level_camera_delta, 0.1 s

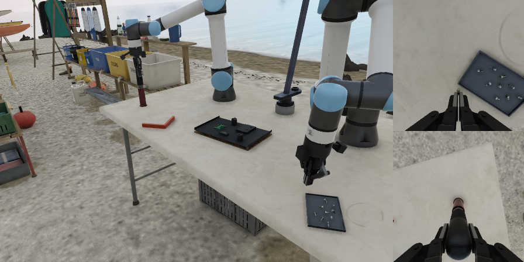R -371 375 1727, 0 100 0, -39 0 92, 36. L 314 516 746, -5 99 13, 25 14 -96, 2. Camera 590, -2 41 91, 100 6 0

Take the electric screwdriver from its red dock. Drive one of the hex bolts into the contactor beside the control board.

R500500500500500500485 L490496534521477503498
